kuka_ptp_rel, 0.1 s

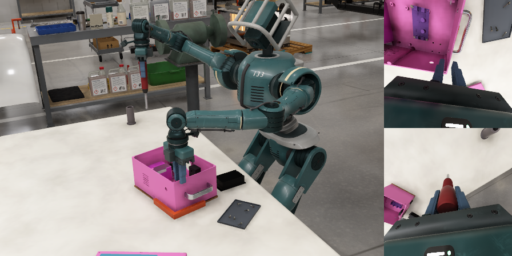R joints 132 64 -105 93 -71 112 64, 417 -378 327, 2 0 -100, -56 -83 -1, 34. L joints 91 31 -86 60 -92 94 -146, 599 247 133, 0 0 -100, -9 100 0, 18. Torso joints 299. Base. Camera 1201 1392 833, -46 -80 -38, -86 51 -5

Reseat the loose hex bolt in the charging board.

R: GRIP(0.3)
L: PTP_REL {A1 0.72, A2 -0.11, A3 0.20, A4 -0.34, A5 0.21, A6 0.79, A7 -0.20}
